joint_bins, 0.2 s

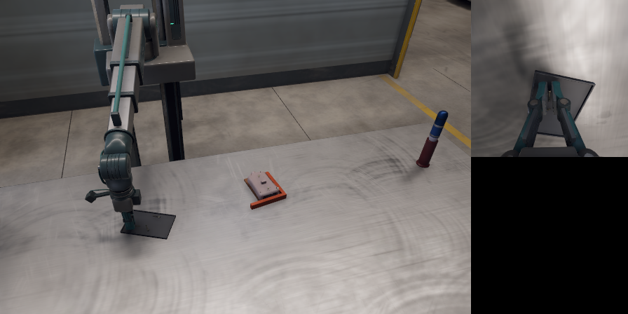R joints 8 78 128 127 0 -78 -89, 740 -101 19, 0 1 -100, -99 16 1, 6. Torso joints 670. Base. Camera 1572 5 888, -76 21 -62, 26 97 1

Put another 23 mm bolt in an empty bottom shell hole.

128 131 127 127 128 125 128 0 128 128 128 128
